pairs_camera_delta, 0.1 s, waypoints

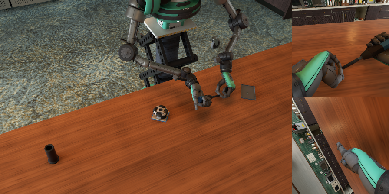R 313 16 1296, 65 17 -74, -10 98 14, 0, tips 65 95 80, 22 45 77, 5 43 76, -12 40 73, -29 52 77. L 398 0 1464, -45 82 35, -61 -57 56, 0, tips 17 -40 106, 19 -52 108, 7 -43 68, -10 -41 61, -22 -40 55. Base. Camera 1810, 2 -71 -70

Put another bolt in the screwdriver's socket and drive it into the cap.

R: position x=+0 y=-1 z=+0 rotation rx=+0.0 ry=+0.0 rz=+0.1 thumb thumb_x=-1 thumb_y=+1 thumb_z=+0 index index_x=+0 index_y=+0 index_z=-2 middle middle_x=+0 middle_y=+2 middle_z=-3 ring ring_x=+1 ring_y=+2 ring_z=-2 little little_x=+0 little_y=+0 little_z=+0 | L: position x=-1 y=-1 z=-1 rotation rx=+0.0 ry=+0.2 rz=+0.2 thumb thumb_x=+0 thumb_y=-3 thumb_z=-1 index index_x=+1 index_y=+5 index_z=-3 middle middle_x=+0 middle_y=+0 middle_z=+0 ring ring_x=+0 ring_y=+0 ring_z=+0 little little_x=+1 little_y=+0 little_z=-1 | base forward=+0 left=+1 turn_left=+0.0
